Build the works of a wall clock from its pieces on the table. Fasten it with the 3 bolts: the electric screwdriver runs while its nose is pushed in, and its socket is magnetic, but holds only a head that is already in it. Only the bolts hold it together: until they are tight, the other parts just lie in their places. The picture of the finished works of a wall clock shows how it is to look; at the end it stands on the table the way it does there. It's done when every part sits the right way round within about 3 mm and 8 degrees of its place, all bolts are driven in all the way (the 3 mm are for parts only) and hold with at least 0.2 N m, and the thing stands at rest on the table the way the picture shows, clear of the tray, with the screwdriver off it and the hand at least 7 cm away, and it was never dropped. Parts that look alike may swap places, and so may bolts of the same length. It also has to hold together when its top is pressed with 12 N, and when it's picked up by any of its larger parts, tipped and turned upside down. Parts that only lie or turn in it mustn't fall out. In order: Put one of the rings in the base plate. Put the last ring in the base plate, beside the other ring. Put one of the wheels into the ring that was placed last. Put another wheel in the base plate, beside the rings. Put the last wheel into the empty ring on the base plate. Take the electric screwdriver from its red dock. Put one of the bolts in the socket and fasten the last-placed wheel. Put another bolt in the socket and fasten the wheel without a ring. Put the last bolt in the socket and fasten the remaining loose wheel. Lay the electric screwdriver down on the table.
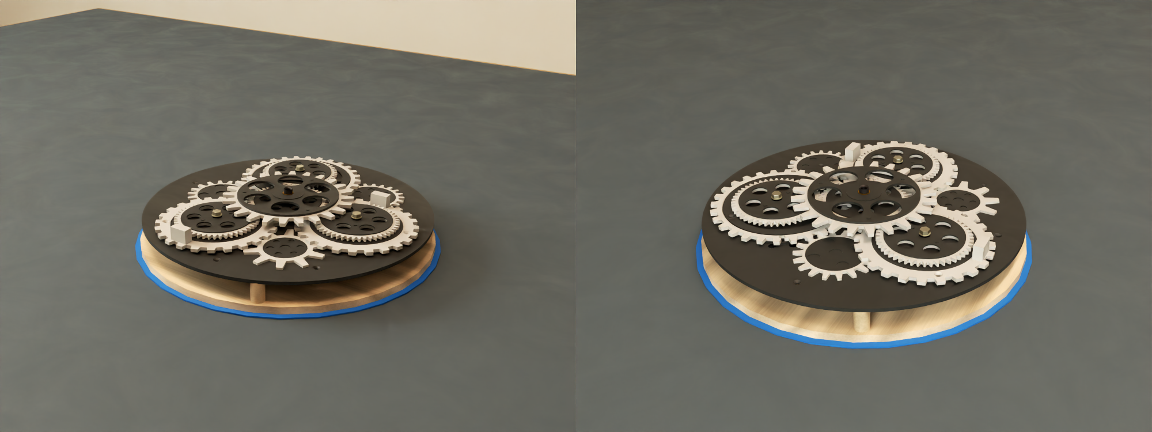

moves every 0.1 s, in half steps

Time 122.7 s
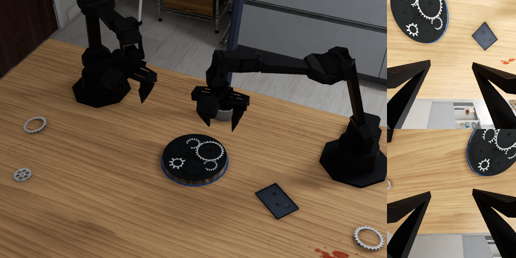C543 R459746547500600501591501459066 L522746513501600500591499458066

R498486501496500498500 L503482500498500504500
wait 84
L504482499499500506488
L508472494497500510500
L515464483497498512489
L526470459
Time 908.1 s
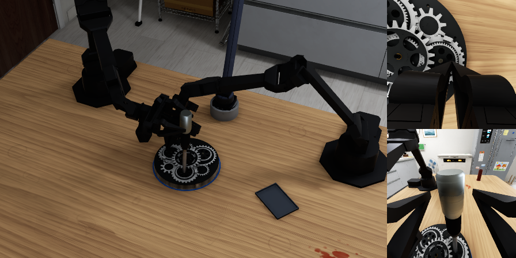C543 R497750523593510464465489407066 L483802547472594480411482542000

hold
hold
hold
hold
hold
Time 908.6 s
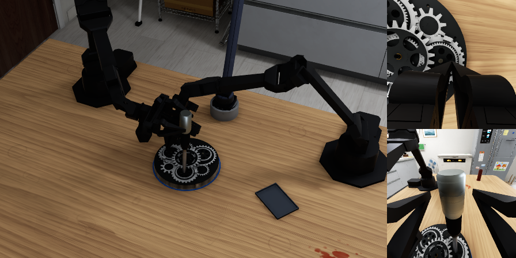C543 R497750523593510464465489407066 L483802547472594480411482542000

hold
hold
hold
hold
hold
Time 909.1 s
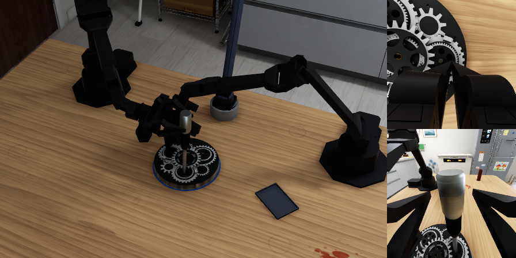C543 R497750523593510464465489407066 L483802547472594480411482542000

R499464506491500495474
R501482502
R506498498492500496460
R506502495
R508502494
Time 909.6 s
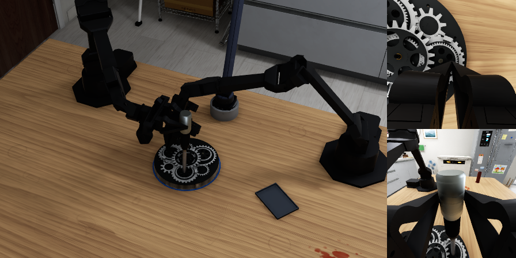C543 R497750523593508463464486408035 L483802547472594480411482542000

hold
L522574498
R505494496
hold
hold
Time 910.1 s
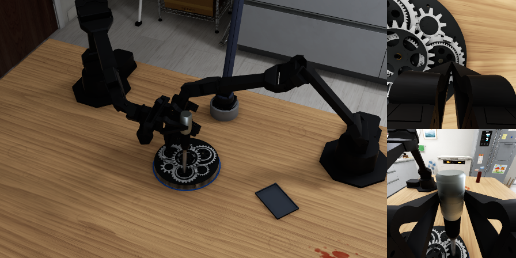C543 R497750522593508463464487408035 L483802547472594480411482542000

hold
hold
hold
hold
hold
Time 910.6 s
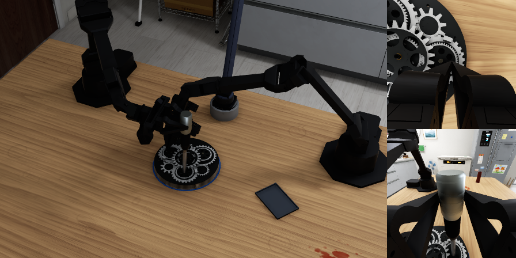C543 R497750522593508463464486408035 L483802547472594480411482542000

hold
hold
hold
hold
hold
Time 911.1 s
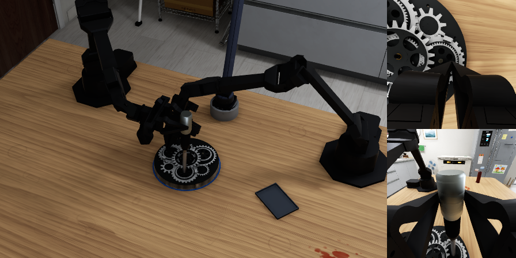C543 R497750522593508463464486408035 L483802547472594480411482542000

hold
hold
hold
hold
hold
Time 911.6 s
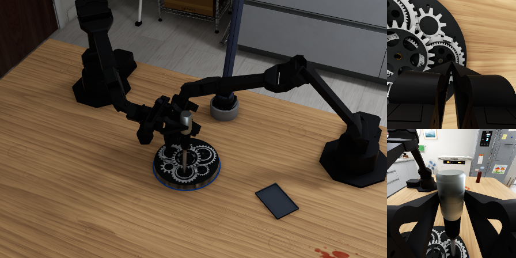C543 R497750522593508463464486408035 L483802547472594480411482542000

hold
hold
hold
hold
hold
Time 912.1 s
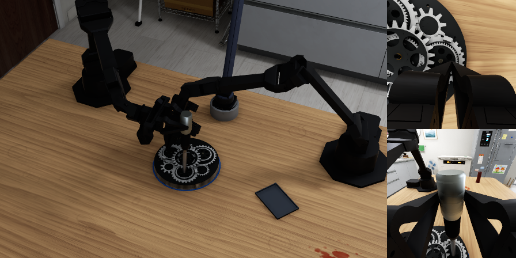C543 R497750522593508463464486408035 L483802547472594480411482542000

hold
hold
hold
hold
hold
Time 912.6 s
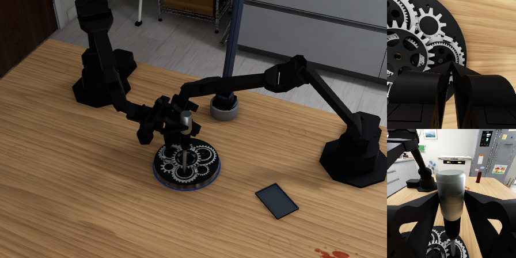C543 R497750522593508463464486408035 L483802547472594480411482542000

hold
hold
hold
hold
hold
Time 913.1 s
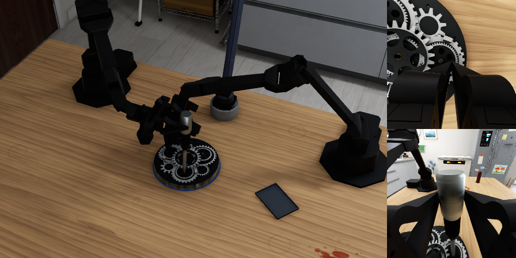C543 R497750522593508463464486408035 L483802547472594480411482542000

hold
hold
hold
hold
hold
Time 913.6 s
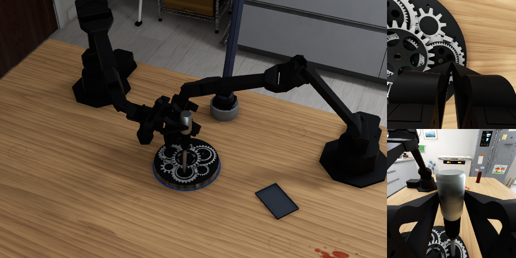C543 R497750522593508463464486408035 L483802547472594480411482542000

hold
hold
hold
hold
hold
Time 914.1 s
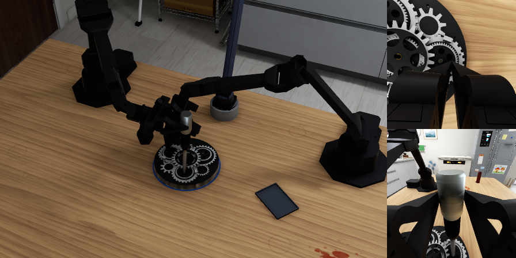C543 R497750522593508463464486408035 L483802547472594480411482542000

hold
hold
hold
hold
hold
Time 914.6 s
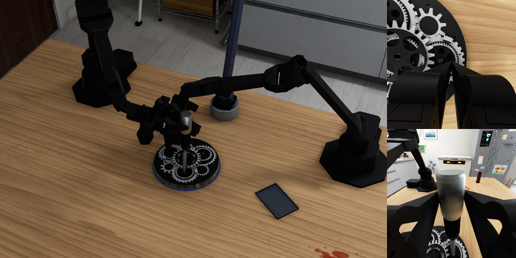C543 R497750522593508463464486408035 L483802547472594480411482542000

hold
hold
R502492499
R502486499
R501478502500500497500
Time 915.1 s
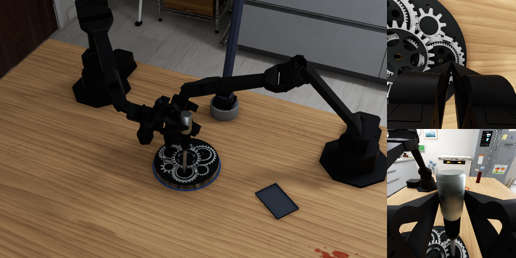C543 R497750522593508463465486408035 L483802547472594480411482542000

R500474500498498497500
R500472500493494495500
R500470500493488495500
R500470500495482494500
R500470500493478495500
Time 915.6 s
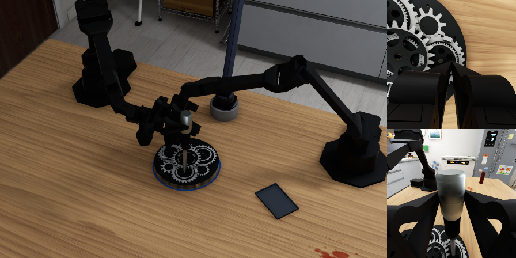C543 R497750523595508469471486406035 L483802547472594480411482542000

R500470503493476495500
R500470503493474495500
R498470504493474495500
R500470503493474495500
R501472504493474495500
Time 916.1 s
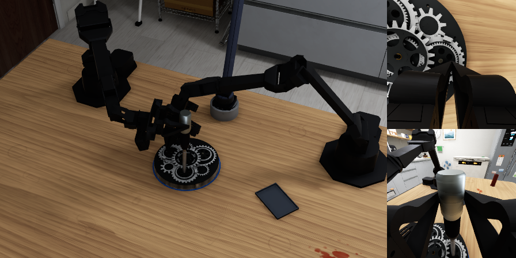C543 R498750524599507486487484402035 L483802547472594480411482542000

R501472504493474495500
R499472506493474495500
R499472506493474495500
R499472506493474495500
R499472506493474495500
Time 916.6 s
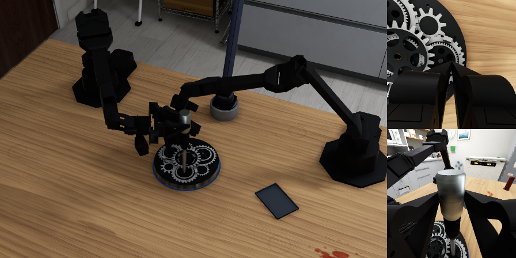C543 R498750525600507503504483401035 L483802547472594480411482542000

R499472506493476495500
R499474506495480497500
R499474506495484497500
hold
hold
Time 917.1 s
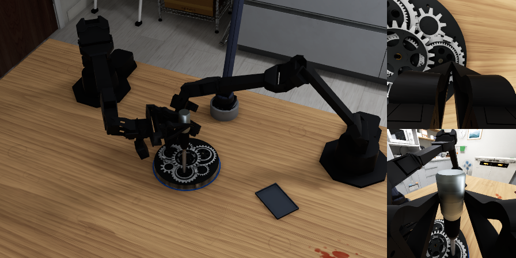C543 R498749526599507514515482403035 L483802547472594480411482542000

hold
hold
hold
hold
hold
